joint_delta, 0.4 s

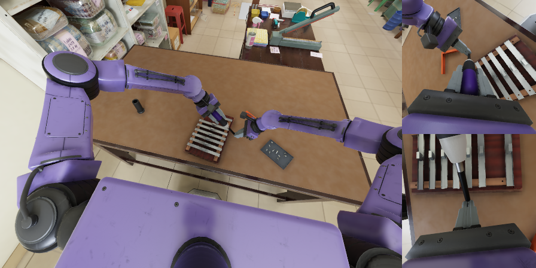R joints 97 40 50 97 -49 -38 134, 495 -117 54, 3 48 -88, 100 -6 0, 2. L joints 106 29 54 95 -25 -40 69, 505 -5 168, -3 -64 -77, -51 68 -54, 31. Torso joints 771. Base. Camera 115 12 708, 47 9 -88, 19 -98 0

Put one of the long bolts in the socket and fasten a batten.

R499495502497502502500498 L500501500501500502499490 B500500500
